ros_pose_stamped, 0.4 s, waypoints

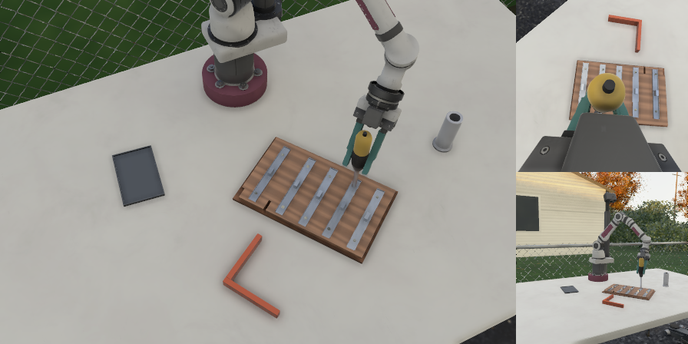R 440 90 144, 30 -43 -85, -81 -58 0, 32. Camera 942 -367 1071, -51 23 -83, 42 91 0
pose: {position: {x: 0.4399, y: 0.0903, z: 0.1437}, orientation: {x: 0.855, y: -0.441, z: 0.242, w: 0.124}}
gripper: {position: 0.0324}

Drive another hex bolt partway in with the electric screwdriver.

pose: {position: {x: 0.4313, y: 0.1030, z: 0.1443}, orientation: {x: 0.839, y: -0.436, z: 0.289, w: 0.149}}
gripper: {position: 0.0000}
